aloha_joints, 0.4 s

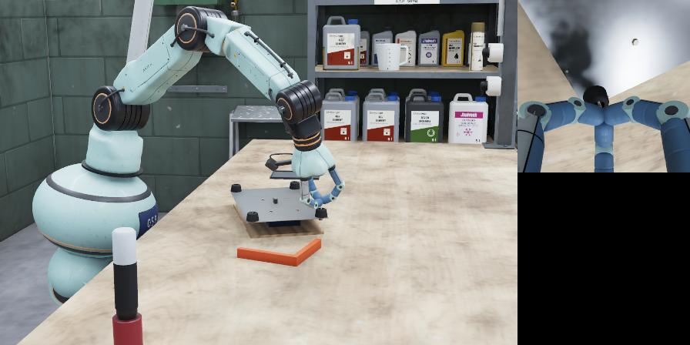R joints 34 41 71 30 64 -109, 529 -267 830, 16 30 -94, 46 82 34, 0, tips 0 -8 132, 7 4 132, -7 4 132. Torso joints 155. Base. Camera 685 -1849 1244, -18 96 -21, 98 18 -1
[0.600, 0.713, 1.234, 0.527, 1.121, -1.896, 0.00, 0.000, -0.008, 0.132, 0.007, 0.004, 0.132, -0.007, 0.004, 0.132, 0.155, 0.000, 0.000, 0.000]

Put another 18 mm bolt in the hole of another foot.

[0.600, 0.717, 1.235, 0.528, 1.117, -1.898, 0.00, 0.000, -0.007, 0.132, 0.006, 0.004, 0.132, -0.006, 0.004, 0.132, 0.155, 0.000, 0.000, 0.000]
